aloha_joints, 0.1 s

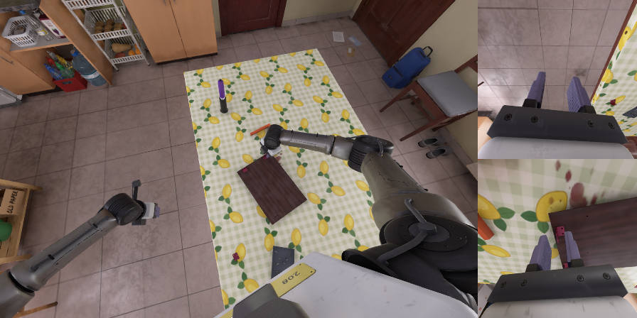R joints 31 46 -63 86 52 -69 124, 446 -325 66, 1 0 -100, -100 -7 -1, 26. L joints 65 51 -105 107 63 -63 40, 419 260 158, 0 -1 -100, -42 -91 1, 40. Torso joints 509. Base. Camera 209 -27 872, 32 -17 -93, -48 -88 0
[1.137, 0.888, -1.834, 1.864, 1.092, -1.100, 0.693, 0.43, 0.539, 0.810, -1.105, 1.507, 0.909, -1.197, 2.156, 0.28, 0.509, 0.000, 0.000, 0.000]

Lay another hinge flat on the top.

[1.136, 0.887, -1.834, 1.862, 1.091, -1.099, 0.693, 0.43, 0.568, 0.838, -1.119, 1.556, 0.933, -1.225, 2.178, 0.28, 0.510, 0.000, 0.000, 0.000]
